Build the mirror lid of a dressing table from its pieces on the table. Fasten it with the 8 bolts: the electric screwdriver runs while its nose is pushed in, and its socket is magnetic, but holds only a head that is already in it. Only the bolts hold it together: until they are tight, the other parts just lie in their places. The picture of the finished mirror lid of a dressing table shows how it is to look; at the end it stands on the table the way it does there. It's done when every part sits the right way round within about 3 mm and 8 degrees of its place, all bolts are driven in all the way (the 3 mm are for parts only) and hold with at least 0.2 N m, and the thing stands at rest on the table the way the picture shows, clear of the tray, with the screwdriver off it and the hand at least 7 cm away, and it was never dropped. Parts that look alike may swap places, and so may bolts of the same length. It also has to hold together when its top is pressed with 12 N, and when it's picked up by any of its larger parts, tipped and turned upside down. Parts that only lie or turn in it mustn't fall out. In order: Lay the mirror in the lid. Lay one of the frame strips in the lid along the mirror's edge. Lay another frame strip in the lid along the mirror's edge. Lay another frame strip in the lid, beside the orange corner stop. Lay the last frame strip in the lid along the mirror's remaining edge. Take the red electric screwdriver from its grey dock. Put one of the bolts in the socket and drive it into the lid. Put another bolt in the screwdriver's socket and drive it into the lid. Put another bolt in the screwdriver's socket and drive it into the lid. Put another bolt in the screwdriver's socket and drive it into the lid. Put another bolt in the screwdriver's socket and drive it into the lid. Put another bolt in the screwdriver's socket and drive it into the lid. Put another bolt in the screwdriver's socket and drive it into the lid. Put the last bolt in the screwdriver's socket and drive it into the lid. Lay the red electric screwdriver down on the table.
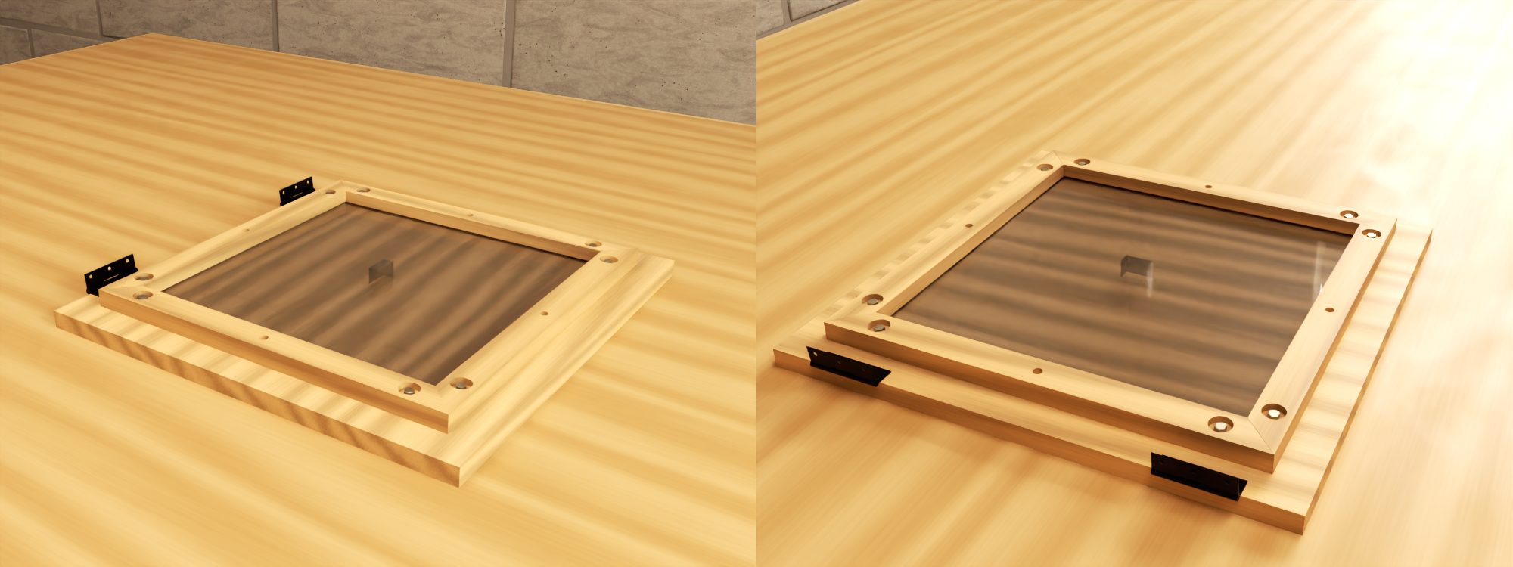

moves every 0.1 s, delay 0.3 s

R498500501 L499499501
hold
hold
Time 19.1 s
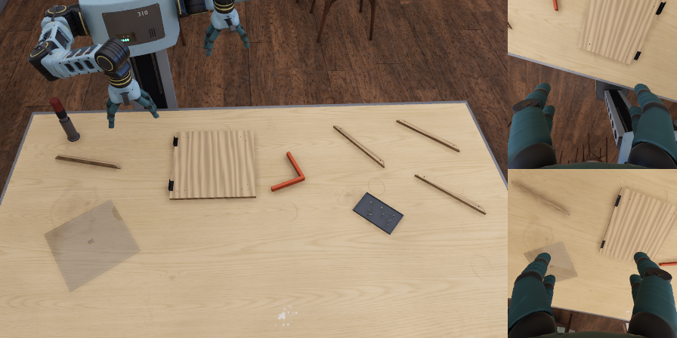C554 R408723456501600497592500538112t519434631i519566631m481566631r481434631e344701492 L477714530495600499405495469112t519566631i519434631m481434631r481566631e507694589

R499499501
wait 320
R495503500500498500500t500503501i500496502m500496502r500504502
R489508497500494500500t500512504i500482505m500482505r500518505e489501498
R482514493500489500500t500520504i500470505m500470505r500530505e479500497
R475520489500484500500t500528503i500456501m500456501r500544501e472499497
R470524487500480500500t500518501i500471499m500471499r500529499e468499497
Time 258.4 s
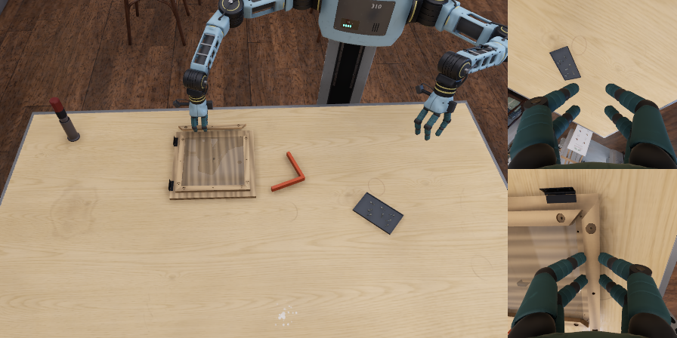C554 R449797516504600492491508599014t519485631i519515630m481516631r481486631e475718585 L631745463497596472585517550035t519526631i519474631m481474631r481527631e699707526

hold
Rt500514494r500527485
hold
Ri500472484
hold
Rt500515495
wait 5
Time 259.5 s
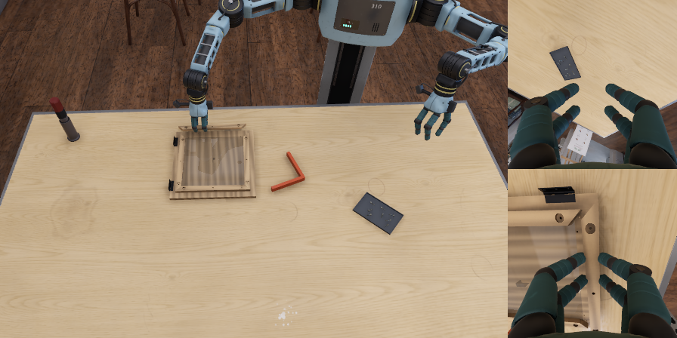C554 R449797516504600492491508599014t519485631i519515630m481516631r481486631e475718585 L631745463497596472585517550035t519526631i519474631m481474631r481527631e699707526

hold
hold
hold
hold
Rt500515494
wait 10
Rm500477490
hold
hold
hold
R502499498
R505501493500501500500
R507504488500502500500
R506508487i500472485
R505510488
R503510492
R501507496
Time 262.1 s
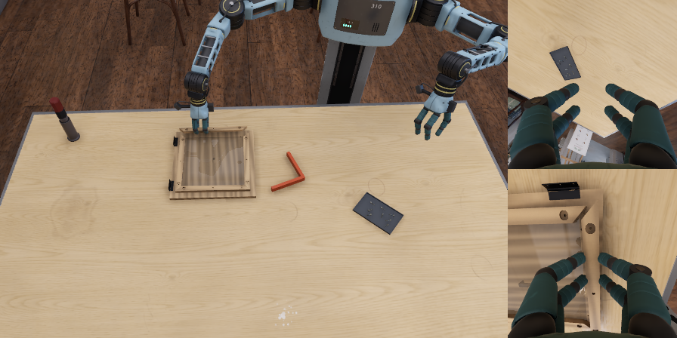C554 R450798513504600492492508599014t519485631i519515630m481516631r481486631e476719583 L631745463497596472585517550035t519526631i519474631m481474631r481527631e699707526

R501503498
R501501499500500500500t500508497i500484493m500487495r500516493
Rt500498500i500502500m500501500r500498500
R501499500t500495501i500506501m500505501r500495501
Rt500493501i500507501m500507501r500493501
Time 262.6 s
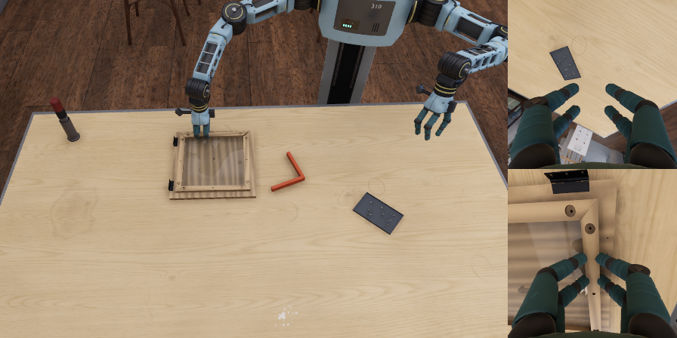C554 R451802510504600492493508599008t519487630i519511629m481513630r481489629e478721578 L631745463497596472585517550035t519526631i519474631m481474631r481527631e699707526

Ri500506501r500494501
Rt500496500r500495501
hold
hold
R501499500i500501500
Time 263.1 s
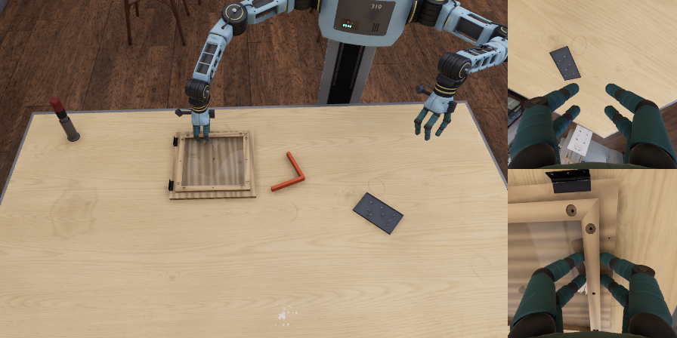C554 R451802509504600492492508599022t519480631i519519630m481520631r481482630e479721578 L631745463497596472585517550035t519526631i519474631m481474631r481527631e699707526

R501498499r500499500
R501497498
R501497497r500499500
R501499497
R500500497
hold
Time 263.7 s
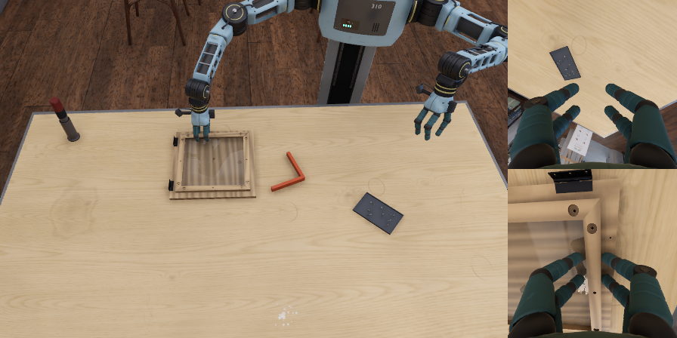C554 R451801509504600492492508599025t519479631i519520631m481521631r481480631e479721577 L631745463497596472585517550035t519526631i519474631m481474631r481527631e699707526

Rm500499499
R501499501i500499500m500498499
R501499504
R501498505m500497499
hold
